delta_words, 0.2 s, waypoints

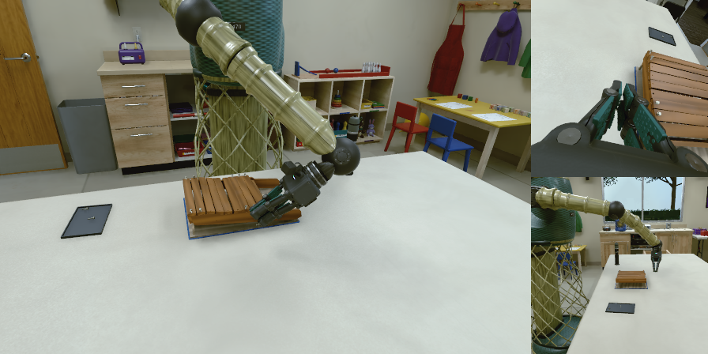R -2 426 652, -78 62 -11, -16 -2 99, 6. Base. Camera 517, 1 45 89, 100 -2 0

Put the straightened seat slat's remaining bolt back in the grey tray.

R left 2 up 29 away 1 tipaway 4 ccw 1 tipright 1 close 6 B500500500
